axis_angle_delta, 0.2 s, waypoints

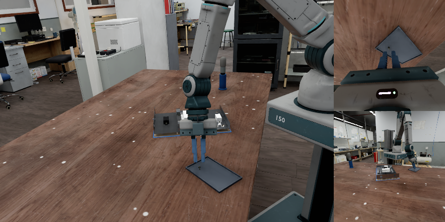R 461 -134 41, 22 30 -93, -80 60 1, 12. Base. Camera 864 394 497, -45 -80 -40, -85 52 -7

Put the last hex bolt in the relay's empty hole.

position: 0.0 -0.2 0.3; rotation: 0.82 -0.55 0.15 10.1
base: 0.0 0.0 0.0
